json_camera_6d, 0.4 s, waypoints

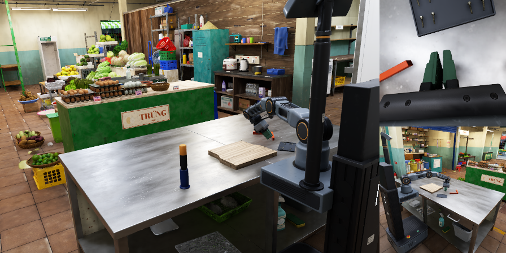R 498 60 1889, 61 79 -9, -47 27 -84, 6. Base. Camera 1415, -4 -96 -28
{"arm": {"position": [0.498, 0.060, 1.889], "rotation": [0.639, -0.555, -0.533, -0.471, 0.266, -0.841], "gripper": 0.006}, "base": [0.000, 0.000, 0.000]}

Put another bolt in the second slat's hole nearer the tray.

{"arm": {"position": [0.414, 0.051, 1.897], "rotation": [0.844, -0.140, -0.518, -0.470, 0.272, -0.840], "gripper": 0.000}, "base": [0.000, 0.000, 0.000]}
